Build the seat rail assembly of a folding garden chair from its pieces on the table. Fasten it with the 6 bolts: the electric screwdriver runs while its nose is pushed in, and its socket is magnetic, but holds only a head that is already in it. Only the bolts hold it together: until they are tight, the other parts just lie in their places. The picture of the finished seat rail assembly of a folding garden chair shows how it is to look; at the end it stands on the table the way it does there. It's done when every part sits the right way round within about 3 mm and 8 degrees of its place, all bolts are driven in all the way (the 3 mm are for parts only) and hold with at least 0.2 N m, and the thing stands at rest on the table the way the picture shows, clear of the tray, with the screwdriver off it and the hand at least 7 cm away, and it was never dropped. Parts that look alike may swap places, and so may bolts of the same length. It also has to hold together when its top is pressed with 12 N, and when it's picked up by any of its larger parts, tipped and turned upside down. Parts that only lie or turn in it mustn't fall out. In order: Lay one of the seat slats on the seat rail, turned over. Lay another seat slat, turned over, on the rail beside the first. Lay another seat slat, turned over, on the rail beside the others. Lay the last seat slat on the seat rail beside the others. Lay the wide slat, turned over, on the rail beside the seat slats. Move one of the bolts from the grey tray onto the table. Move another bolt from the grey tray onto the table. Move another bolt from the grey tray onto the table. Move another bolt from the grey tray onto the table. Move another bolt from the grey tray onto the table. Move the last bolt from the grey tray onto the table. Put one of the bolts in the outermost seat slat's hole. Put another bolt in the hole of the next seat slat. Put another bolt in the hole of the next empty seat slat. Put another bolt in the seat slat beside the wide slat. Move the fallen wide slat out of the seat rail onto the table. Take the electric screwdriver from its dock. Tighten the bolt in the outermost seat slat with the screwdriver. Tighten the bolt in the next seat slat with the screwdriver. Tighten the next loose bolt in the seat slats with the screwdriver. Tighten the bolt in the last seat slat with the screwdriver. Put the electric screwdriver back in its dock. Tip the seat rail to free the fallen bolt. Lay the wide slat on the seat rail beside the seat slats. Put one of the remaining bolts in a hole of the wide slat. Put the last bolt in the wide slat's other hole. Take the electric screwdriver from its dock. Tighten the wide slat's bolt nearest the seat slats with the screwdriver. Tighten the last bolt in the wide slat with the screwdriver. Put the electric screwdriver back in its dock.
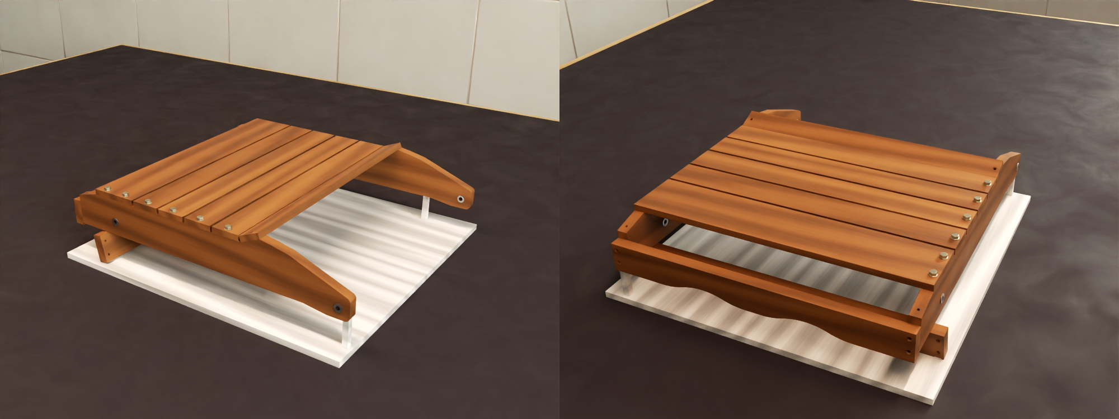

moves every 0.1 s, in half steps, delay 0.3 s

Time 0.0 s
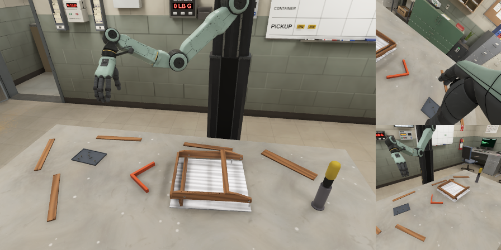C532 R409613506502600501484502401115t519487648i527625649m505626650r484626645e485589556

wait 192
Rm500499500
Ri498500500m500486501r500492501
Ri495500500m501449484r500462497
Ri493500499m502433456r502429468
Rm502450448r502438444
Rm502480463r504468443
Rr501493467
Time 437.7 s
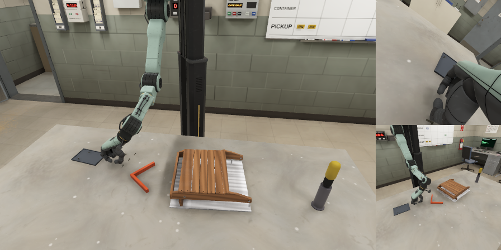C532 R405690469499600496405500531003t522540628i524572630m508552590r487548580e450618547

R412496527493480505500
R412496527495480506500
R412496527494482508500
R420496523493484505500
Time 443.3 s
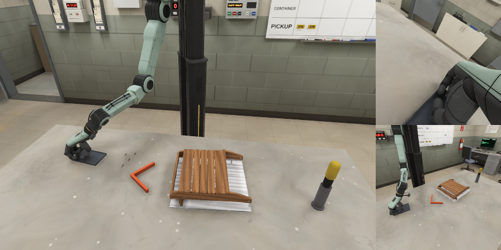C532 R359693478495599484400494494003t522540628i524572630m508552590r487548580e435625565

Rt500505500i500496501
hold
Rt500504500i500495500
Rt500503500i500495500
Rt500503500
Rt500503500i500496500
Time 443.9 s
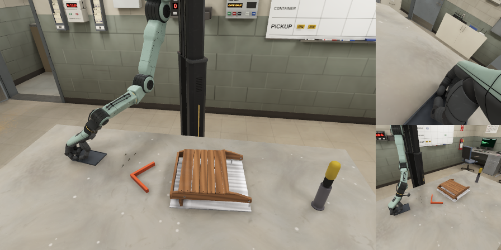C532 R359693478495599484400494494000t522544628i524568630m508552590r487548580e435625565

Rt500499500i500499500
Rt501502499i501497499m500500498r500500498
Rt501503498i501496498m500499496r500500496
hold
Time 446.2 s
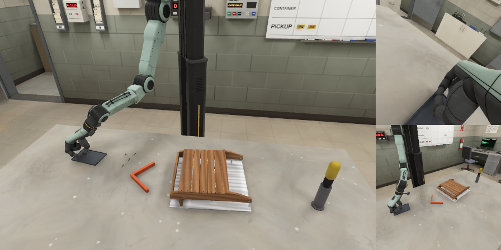C532 R361688479496599485400495496000t522547628i525563631m508553578r487550569e436626565

R599502492508526493500
R599500492508526493500
R597500493508526493500
R596502492508526493500
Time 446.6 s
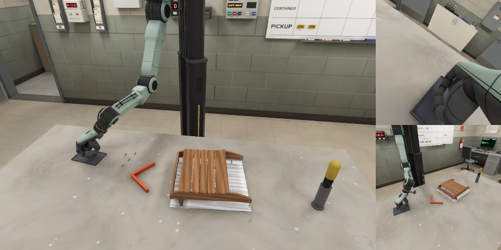C532 R377689478496599489401497510000t522547628i525563631m508553578r487550569e442626563

R594502491509524492500
R580508492508520493500
R559516493507514495500
R532520498504508495500
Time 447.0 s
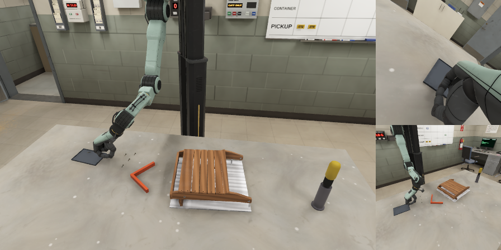C532 R398689476498600494404499529000t522547628i525563631m508553578r487550569e449623556

R510520500
R503512500
R500504500500500500500
hold
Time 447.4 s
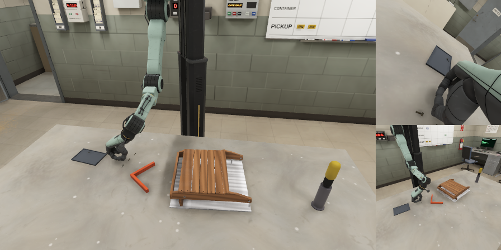C532 R411691475500600499408500540000t522547628i525563630m508553578r487550569e452620550

hold
hold
Rt500502499i500498499
Rt499500500i500499500
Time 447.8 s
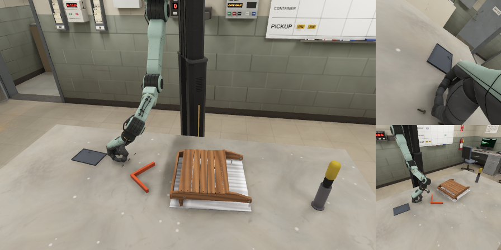C532 R412694475500600499409501540000t522547628i525563631m508553578r487550569e452620549

Rt500499500i500501500
hold
Rt500495500i499506500m500499505r500499504
Rt500492500i499509500m500499508r500499506
Rt500494500m500499508r500499507
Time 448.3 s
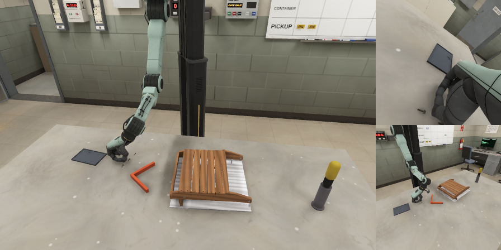C532 R412694475500600499409501540000t522547628i525563631m508553578r487550569e452620549

Rt500498500m500500506r500499506
hold
Rm499500502
Rr500500501
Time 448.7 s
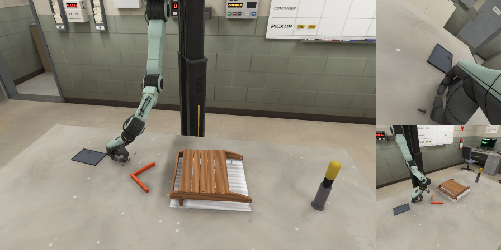C532 R412694475500600499409501540003t522540628i524572631m508552585r487549575e452620549

Rm500500501
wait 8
R497492500
R493478502500498500500
R473470512500492500500
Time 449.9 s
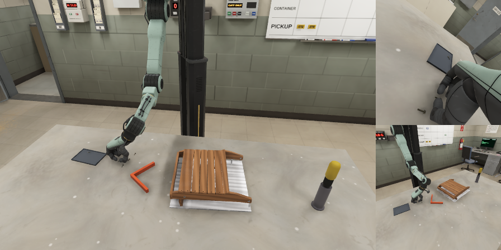C532 R412694475500600499409501540003t522540628i524573631m508552589r487549579e452620549

R440470524500482500500
R418472532500476500500
R411472534500474500500
R411470534500472500500
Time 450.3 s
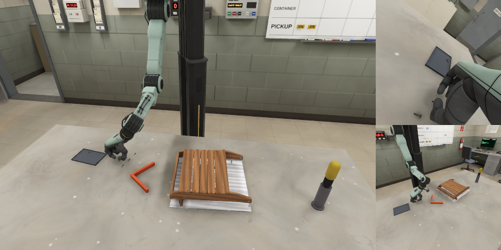C532 R410691476500600499408501539003t522540628i524573631m508552589r487549580e451621552

R411470534499472502500
R415474532499476502500
R426478528499478502500
R443482521500484503500
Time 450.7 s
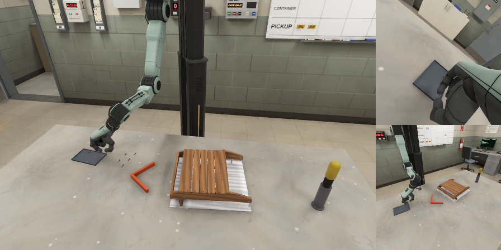C532 R390683484502600499402502518003t522540628i524573631m508552589r487549580e446627563

R463488514500490503500
R481494508499494502500
R495498503500498500500
hold
